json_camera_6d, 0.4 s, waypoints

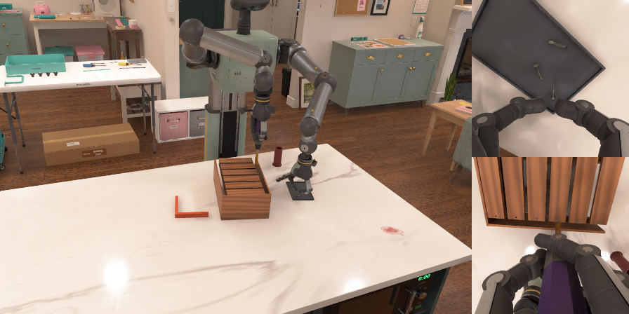R 97 -81 1667, -4 91 42, -27 -42 87, 23, tips 0 -10 144, 23 -8 142, 0 31 146, -23 -9 141. L 272 151 1783, -9 86 51, 65 44 -62, 8, tips 0 14 129, 23 -102 129, 0 -12 131, -23 -103 129. Base. Camera 1729, 5 -89 -46
{"right": {"position": [0.097, -0.081, 1.667], "rotation": [-0.962, 0.080, -0.261, -0.270, -0.418, 0.867], "gripper": 0.023, "thumb": [0.000, -0.010, 0.144], "index": [0.023, -0.008, 0.142], "middle": [0.000, 0.031, 0.146], "ring": [-0.023, -0.009, 0.141]}, "left": {"position": [0.272, 0.151, 1.783], "rotation": [0.754, -0.271, 0.599, 0.651, 0.437, -0.621], "gripper": 0.008, "thumb": [0.000, 0.014, 0.129], "index": [0.023, -0.102, 0.129], "middle": [0.000, -0.012, 0.131], "ring": [-0.023, -0.103, 0.129]}, "base": [0.000, 0.000, 0.000]}

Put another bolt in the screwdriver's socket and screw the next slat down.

{"right": {"position": [0.097, -0.082, 1.667], "rotation": [-0.962, 0.080, -0.261, -0.270, -0.418, 0.867], "gripper": 0.008, "thumb": [0.000, 0.014, 0.129], "index": [0.023, -0.009, 0.141], "middle": [0.000, -0.005, 0.132], "ring": [-0.023, -0.009, 0.141]}, "left": {"position": [0.272, 0.157, 1.786], "rotation": [0.742, -0.279, 0.610, 0.664, 0.433, -0.610], "gripper": 0.008, "thumb": [0.000, 0.013, 0.129], "index": [0.023, -0.103, 0.129], "middle": [0.000, -0.012, 0.131], "ring": [-0.023, -0.102, 0.130]}, "base": [0.000, 0.000, 0.000]}
